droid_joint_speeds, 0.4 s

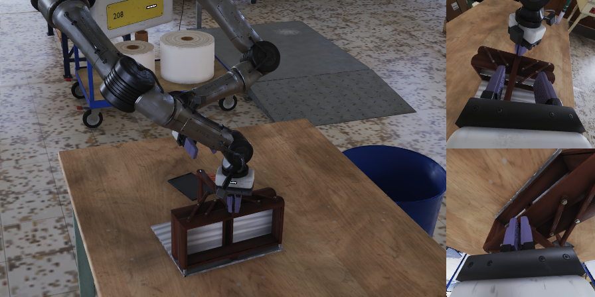R joints 69 12 -116 67 81 -54 -61, 534 -66 186, 0 1 -100, -84 -55 -1, 6. L joints 41 21 -107 111 -36 -83 -82, 372 -15 277, 90 -26 -36, -28 -96 0, 54. Torso joints 598. Base. Camera 1549 -1257 1174, -59 66 -46, 74 67 2

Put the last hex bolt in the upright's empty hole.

[-0.01, 0.00, 0.01, 0.01, -0.03, -0.01, 0.21, 1.00, 0.00, 0.00, 0.00, -0.01, 0.00, 0.00, 0.00, 0.43, 0.001, 0.000, 0.000, 0.000]
